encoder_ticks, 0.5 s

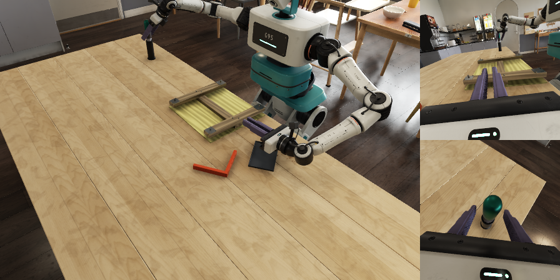R joints 130 103 -112 104 -128 88 -125, 379 -701 141, 31 -54 -78, -86 -51 1, 72. L joints 61 72 -86 88 -1 69 -115, 439 206 99, 8 -100 -3, -100 -8 -1, 13. Torso joints 222. Base. Camera 1138 889 839, -46 -61 -65, -80 60 -1
3532,3223,775,3227,592,3053,631,72,2745,2862,1065,3048,2039,2833,737,13,222,0,0,2048

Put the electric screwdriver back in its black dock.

3584,3231,803,3287,600,3151,628,72,2767,2895,1065,2936,2040,2980,757,13,225,0,0,2048
